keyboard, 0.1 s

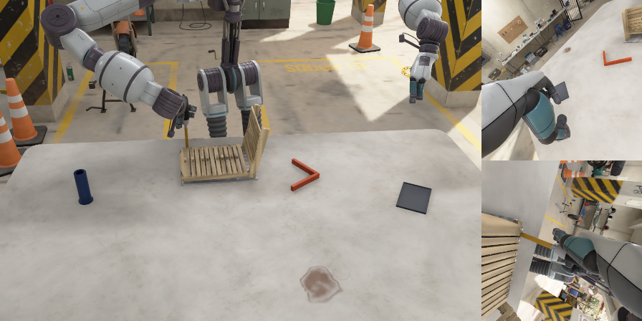R -148 806 1563, 74 44 51, -63 18 76, 0, tips 86 117 97, 31 58 100, 7 49 86. L 623 732 1536, 0 100 0, 32 0 95, 16, tips 24 -33 133, 26 -84 135, 9 -55 93. Base. Camera 966, 0 54 84, 100 0 0

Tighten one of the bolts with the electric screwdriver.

L> x1
